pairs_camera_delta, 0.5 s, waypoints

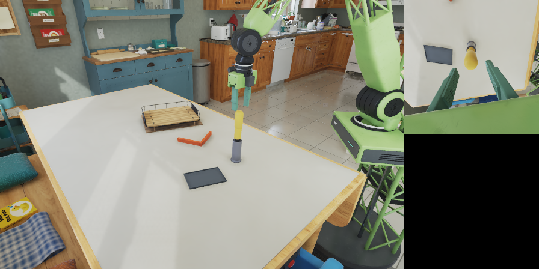R 150 -108 960, 0 88 47, 75 -31 58, 59. Base. Camera 600, -1 -89 -47

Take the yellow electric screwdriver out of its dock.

position x=-3 y=+50 z=+27 rotation rx=+0.0 ry=+0.0 rz=+0.0 grip=-7 | base forward=+0 left=+0 turn_left=+0.0
